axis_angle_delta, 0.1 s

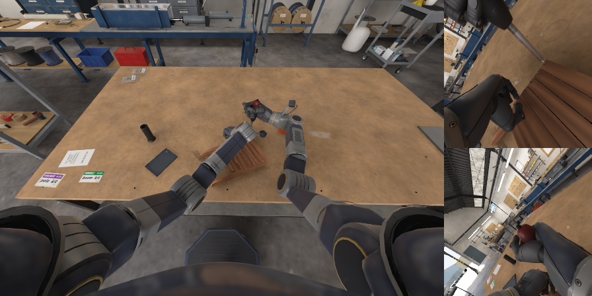R 629 -90 246, -23 97 2, 97 23 6, 0, tips 35 65 102, 21 39 67, 6 38 67, -9 33 63, -22 31 60. L 590 -54 60, -3 17 -98, -99 -14 0, 1, tips 18 -35 106, 18 -59 108, 6 -43 74, -10 -40 66, -22 -39 60. Base. Head 0 55. Camera 107 -1 699, 57 0 -82, 0 -100 0

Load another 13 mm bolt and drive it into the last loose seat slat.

right position: 0.0 0.3 -0.3; rotation: -0.98 0.06 0.17 0.4; thumb: -0.1 0.3 -0.2; index: 0.2 0.7 -1.0; middle: 0.0 0.6 -0.9; ring: -0.1 0.9 -0.8; little: 0.0 0.9 -1.2
left position: 0.0 0.0 0.0; gripper: 0.1; thumb: 0.0 -0.1 0.0; index: 0.0 0.0 0.0; middle: 0.0 0.0 0.0; ring: 0.0 0.0 0.0; little: 0.0 0.0 -0.1
base: 0.0 0.0 0.0
